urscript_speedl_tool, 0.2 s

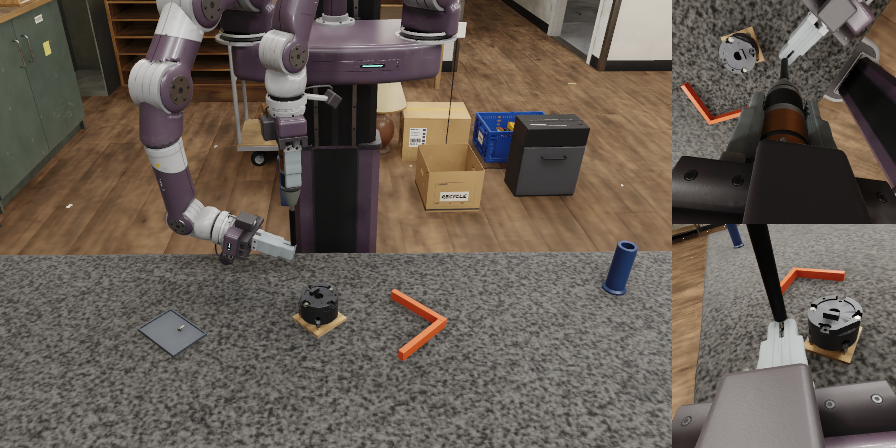R -96 640 933, 95 22 -24, -24 0 -97, 3. L -85 468 930, 0 100 0, -27 0 96, 37. Base. Camera 748, 0 53 85, 100 0 0

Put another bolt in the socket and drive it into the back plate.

speedl(in_tool([0.000, 0.000, 0.000, 0.00, 0.00, 0.00]), a=5) # right
rq_move(255) # right
speedl(in_tool([0.005, 0.003, 0.002, -0.02, 0.00, -1.31]), a=5) # left
rq_move(181) # left
set_base([0.000, 0.000, 0.00])
